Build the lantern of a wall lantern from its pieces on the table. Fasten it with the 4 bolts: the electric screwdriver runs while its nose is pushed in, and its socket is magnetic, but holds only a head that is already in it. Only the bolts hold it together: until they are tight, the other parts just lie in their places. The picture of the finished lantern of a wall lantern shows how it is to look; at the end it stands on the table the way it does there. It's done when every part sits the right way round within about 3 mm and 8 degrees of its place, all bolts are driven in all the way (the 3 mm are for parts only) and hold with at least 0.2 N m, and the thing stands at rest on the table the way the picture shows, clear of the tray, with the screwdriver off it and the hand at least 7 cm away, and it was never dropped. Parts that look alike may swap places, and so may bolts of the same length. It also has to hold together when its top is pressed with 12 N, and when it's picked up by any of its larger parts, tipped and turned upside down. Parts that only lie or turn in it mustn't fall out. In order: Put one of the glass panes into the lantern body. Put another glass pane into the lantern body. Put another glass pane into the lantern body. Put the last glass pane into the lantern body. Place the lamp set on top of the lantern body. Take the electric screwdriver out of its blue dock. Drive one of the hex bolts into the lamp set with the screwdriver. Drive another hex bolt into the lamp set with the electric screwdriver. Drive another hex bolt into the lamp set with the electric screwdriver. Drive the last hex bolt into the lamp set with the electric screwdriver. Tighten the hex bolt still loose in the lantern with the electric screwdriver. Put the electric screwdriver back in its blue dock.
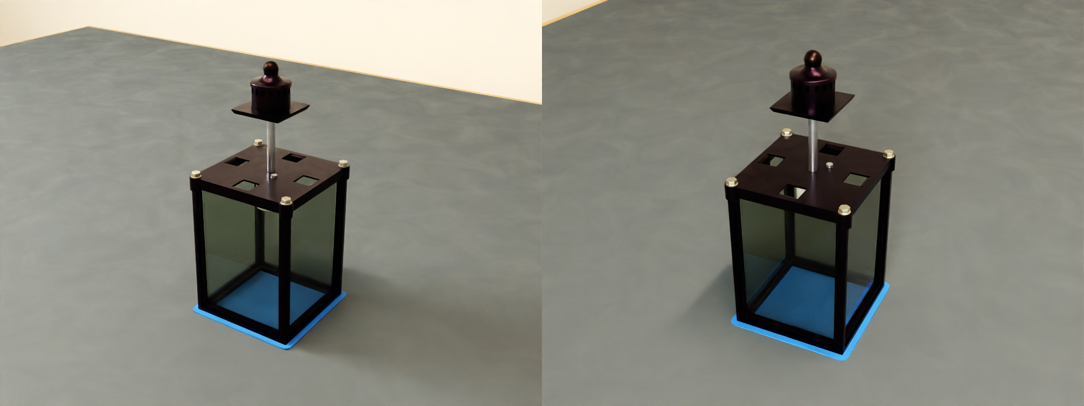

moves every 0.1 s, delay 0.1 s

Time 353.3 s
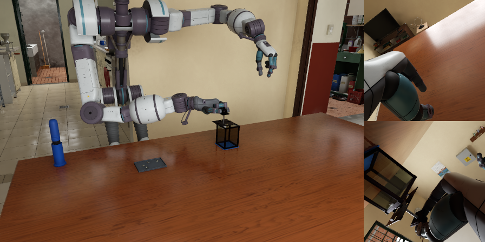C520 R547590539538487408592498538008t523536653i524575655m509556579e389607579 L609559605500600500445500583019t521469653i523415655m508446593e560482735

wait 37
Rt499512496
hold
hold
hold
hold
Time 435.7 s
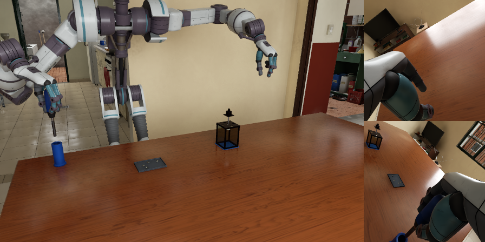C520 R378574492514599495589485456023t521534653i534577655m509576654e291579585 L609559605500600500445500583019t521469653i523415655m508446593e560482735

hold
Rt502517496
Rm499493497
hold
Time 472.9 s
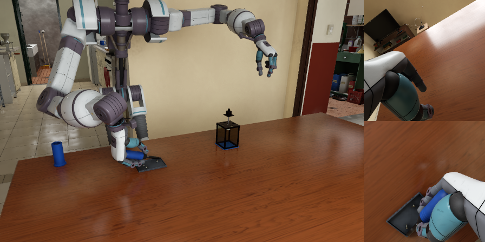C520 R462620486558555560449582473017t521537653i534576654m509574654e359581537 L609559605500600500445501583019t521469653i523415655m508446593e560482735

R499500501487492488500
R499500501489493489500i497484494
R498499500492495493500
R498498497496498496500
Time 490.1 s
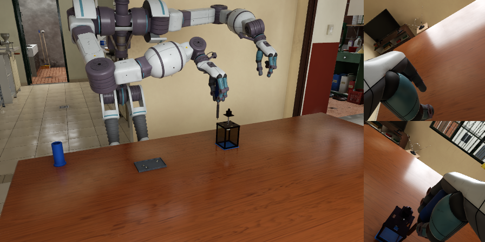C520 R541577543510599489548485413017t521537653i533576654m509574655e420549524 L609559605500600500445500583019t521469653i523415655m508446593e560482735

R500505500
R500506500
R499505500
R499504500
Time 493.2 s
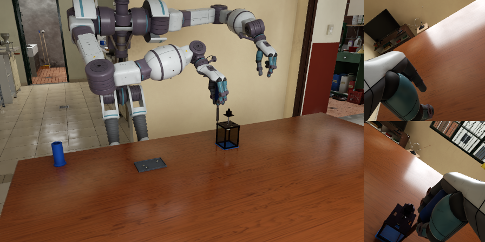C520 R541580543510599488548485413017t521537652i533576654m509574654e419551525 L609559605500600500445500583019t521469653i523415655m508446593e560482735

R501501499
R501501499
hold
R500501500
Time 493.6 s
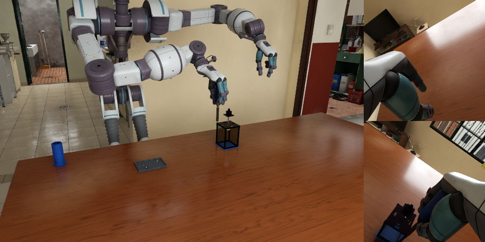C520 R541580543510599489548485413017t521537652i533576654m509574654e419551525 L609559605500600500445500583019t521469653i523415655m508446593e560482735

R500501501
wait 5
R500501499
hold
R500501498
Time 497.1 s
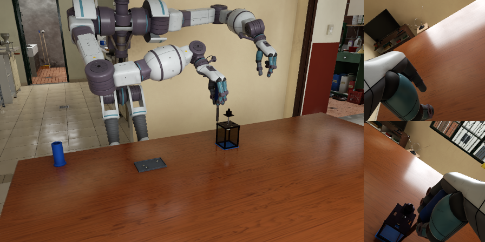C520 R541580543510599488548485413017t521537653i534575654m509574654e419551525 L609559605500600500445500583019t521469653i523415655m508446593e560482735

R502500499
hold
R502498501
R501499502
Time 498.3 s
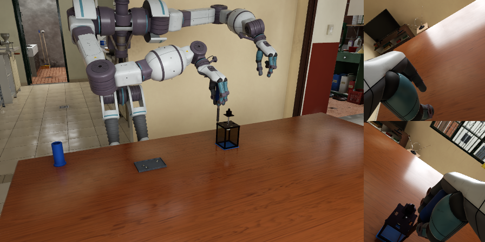C520 R541581544510599488548485413017t521537653i533575654m509574654e419551526 L609559605500600500445500583019t521469653i523415655m508446593e560482735

hold
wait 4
R499500500
R499501500
hold
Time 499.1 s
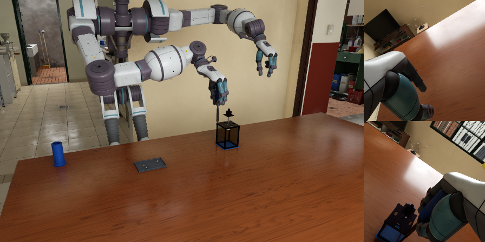C520 R541581543510599488548485413017t521537653i533576654m509574654e419552525 L609559605500600500445500583019t521469653i523415655m508446593e560482735

R500501500
R500501500
R501502500
R500499500
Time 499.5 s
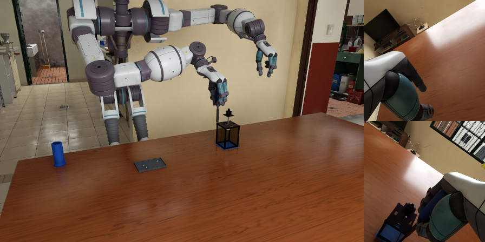C520 R541581543510599488548485413017t521537653i533576654m509574654e419552526 L609559605500600500445500583019t521469653i523415655m508446593e560482735

hold
hold
hold
hold
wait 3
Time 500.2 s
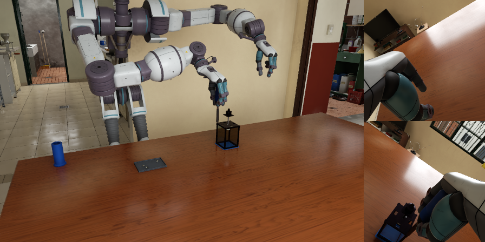C520 R541581543510599489548485413017t521537653i533576654m509574654e419552526 L609559605500600500445500583019t521469653i523415655m508446593e560482735

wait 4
R500500501
R501501501
R500502501
R500503501
hold
R500504500t504521494
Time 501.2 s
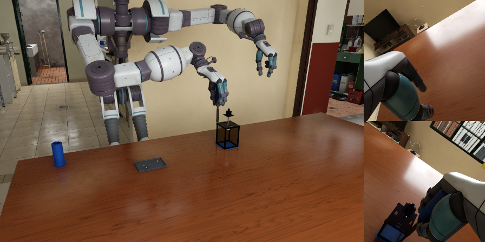C520 R541582543510599488548485413017t521537652i533576654m509574654e419552526 L609559605500600500445500583019t521469653i523415655m508446593e560482735

hold
hold
R501503500
hold
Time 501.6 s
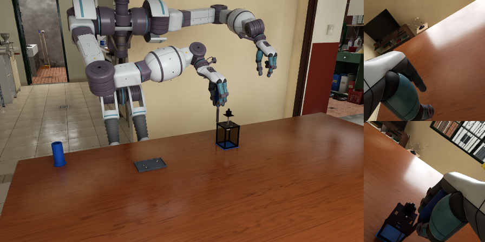C520 R541582543510599488548485413017t521537653i533576654m509574654e419552526 L609559605500600500445500583019t521469653i523415655m508446593e560482735

hold
R500503501
hold
R499504501
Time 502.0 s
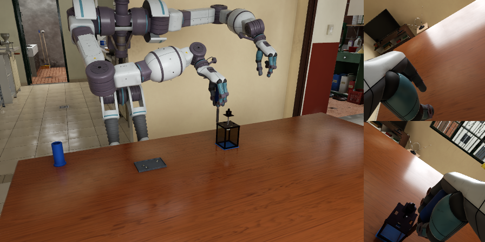C520 R541582543510599488548485413017t521537653i533576654m509574654e419552526 L609559605500600500445500583019t521469653i523415655m508446593e560482735

hold
R499504500i498484494
hold
hold
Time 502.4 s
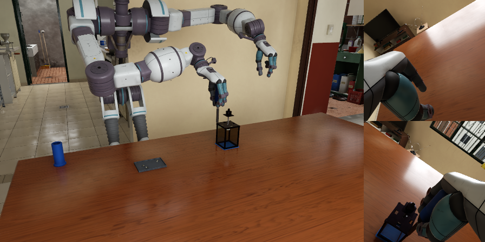C520 R541582543510599488548484413017t521538653i533576654m509574655e418553526 L609559605500600500445500583019t521469653i523415655m508446593e560482735

R500504499
hold
hold
hold
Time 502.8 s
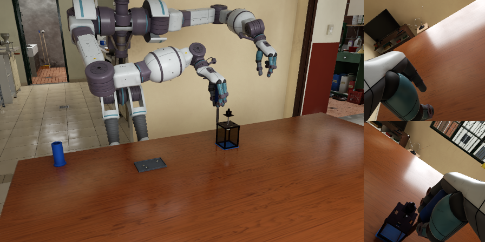C520 R541582543510599488548485413017t521538653i533576654m509574655e418553526 L609559605500600500445500583019t521469653i523415655m508446593e560482735

hold
hold
hold
hold
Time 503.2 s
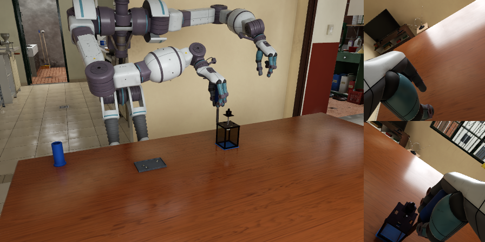C520 R541582543510599488548485413017t521538653i533576654m509574655e418553526 L609559605500600500445500583019t521469653i523415655m508446593e560482735

hold
hold
hold
hold
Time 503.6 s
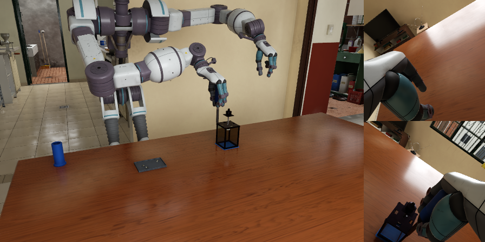C520 R541582543510599488548485413017t521538653i533576654m509574655e418553526 L609559605500600500445500583019t521469653i523415655m508446593e560482735

hold
hold
Rt505521494
R500503500
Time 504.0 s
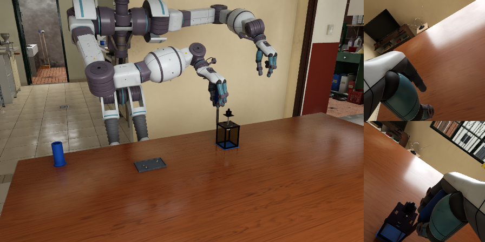C520 R541583543510599488548485413017t521538653i533576654m509574655e418553526 L609559605500600500445500583019t521469653i523415655m508446593e560482735

hold
R500503500500500500500
R499502501500500499500
R498501501499500498500
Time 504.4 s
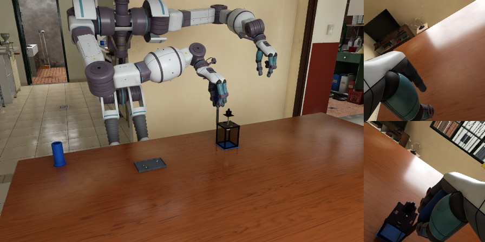C520 R541583543510599488548484413017t521538653i533576654m509574654e418553526 L609559605500600500445500583019t521469653i523415655m508446593e560482735

R493501503497500493500
R488502505496500488500
R484504506495500484500
R483505507494500483500e467517498
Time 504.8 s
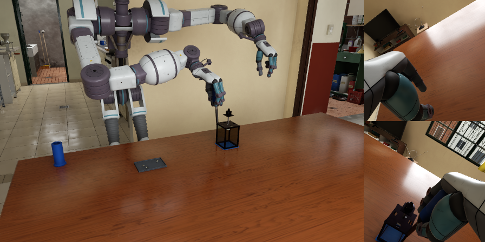C520 R538582544521596484545476414017t521538653i533576654m509574655e413555525 L609559605500600500445500583019t521469653i523415655m508446593e560482735

R484505507493500483500
R485506506494500483500
R486506506495500484500t504521493
R487505505495500486500e474513502
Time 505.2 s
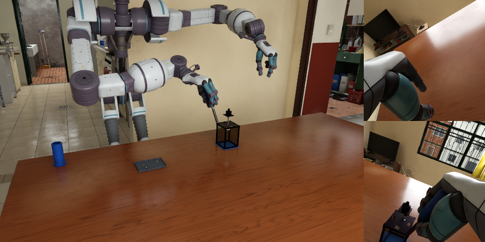C520 R533583546540588476539460417017t521537653i533576654m509574654e401562525 L609559605500600500445500583019t521469653i523415655m508446593e560482735

R492501503496500491500
R496496501
R500493501500500499500
R500492501
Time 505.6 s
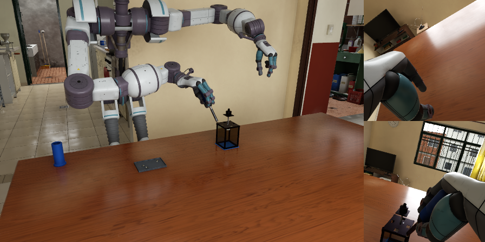C520 R530584547552581472533451419017t521537653i533576654m509574654e394566525 L609559605500600500445501583019t521469653i523415655m508446593e560482735

R500494500
hold
R500499500
hold
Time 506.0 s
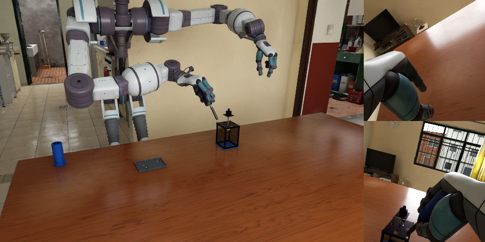C520 R530582547552581472533451419017t521537653i533576654m509574654e395565525 L609559605500600500445500583019t521469653i523415655m508446593e560482735

hold
Rt503521493
hold
hold
hold
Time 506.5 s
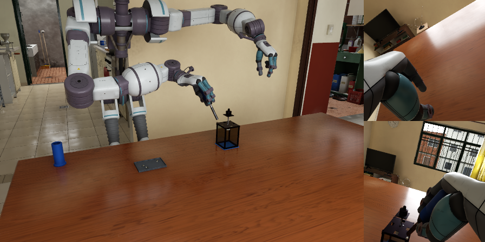C520 R530582547552581472532451419017t521537653i533576654m509574654e395565525 L609559605500600500445500583019t521469653i523415655m508446593e560482735

hold
hold
hold
hold
hold
hold
Rt503521494
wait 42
R499497499
R498493498
R494490494501500501500
R489491489501500502500e490491491
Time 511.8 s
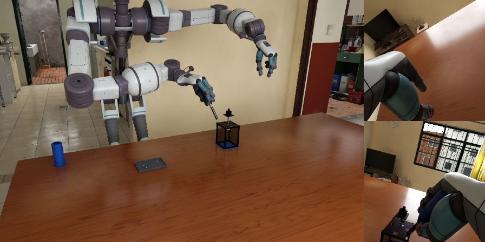C520 R530581547552581472533451419017t521537653i533575654m509574654e394565525 L609559605500600500445500583019t521469653i523415655m508446593e560482735

R480496481502501504500
R472501474503501506500e472489487
R466506468503502507500m499494498e464488486
R463508463503502507500
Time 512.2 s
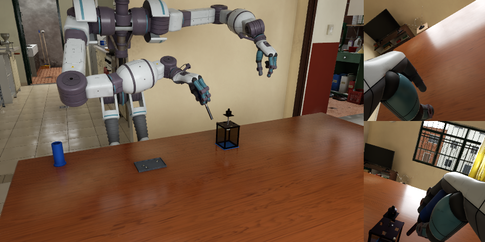C520 R523579540547584474534455417017t521537653i533575654m509574654e387562521 L609559605500600500445500583019t521469653i523415655m508446593e560482735

R461513462504502508500e457487489
R461513461504502508500
R461512461504502508500e459484491
R461512461504503508500
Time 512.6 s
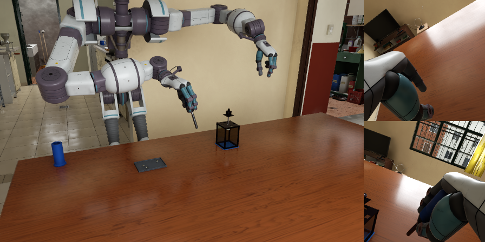C520 R508584525538590477536463415017t521537653i533575654m508574655e371557516 L609559605500600500445501583019t521469653i523415655m508446593e560482735

R462512461503503508500e462483493
R463513462503502508500
R463513461503502508500e466482496
R463513461504502508500
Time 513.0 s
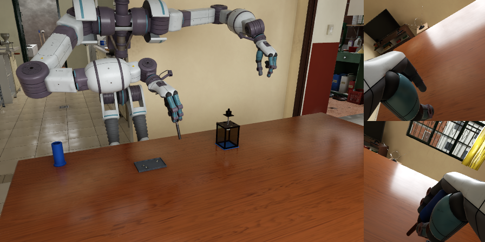C520 R492590509527594480537470412017t521537653i533575654m508574655e355551514 L609559605500600500445500583019t521469653i523415655m508446593e560482735

R463513461504502508500e469483498
R464514461504502508500
R467514464503502507500e477486500
R472511469503502506500
